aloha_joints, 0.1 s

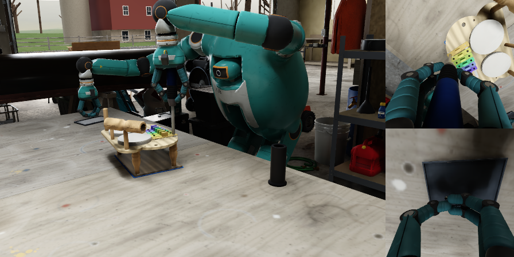R joints 53 64 -13 73 -116 99 -5, 530 -491 27, 0 0 -100, -98 -19 0, 0, tips 0 -6 129, 12 5 130, -12 4 130. L joints 102 59 -59 89 -85 103 9, 538 182 206, -4 0 -100, 70 -71 -3, 17, tips 0 18 145, 12 -18 146, -12 -14 147. Torso joints 415. Base. Camera 1105 1008 383, -59 -76 -26, -79 62 -3
[1.789, 1.026, -1.038, 1.561, -1.488, 1.797, 0.156, 0.13, 0.000, 0.018, 0.145, 0.012, -0.018, 0.146, -0.012, -0.014, 0.147, 0.917, 1.113, -0.233, 1.275, -2.032, 1.720, -0.089, 0.00, 0.000, -0.006, 0.129, 0.012, 0.005, 0.130, -0.012, 0.004, 0.130, 0.415, 0.000, 0.000, 0.000]

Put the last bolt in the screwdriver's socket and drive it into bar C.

[1.802, 1.030, -1.032, 1.562, -1.475, 1.812, 0.160, 0.02, 0.000, -0.008, 0.131, 0.012, 0.009, 0.133, -0.012, 0.000, 0.142, 0.917, 1.124, -0.221, 1.294, -1.999, 1.738, -0.121, 0.00, 0.000, -0.005, 0.128, 0.012, 0.004, 0.130, -0.012, 0.003, 0.129, 0.415, 0.000, 0.000, 0.000]
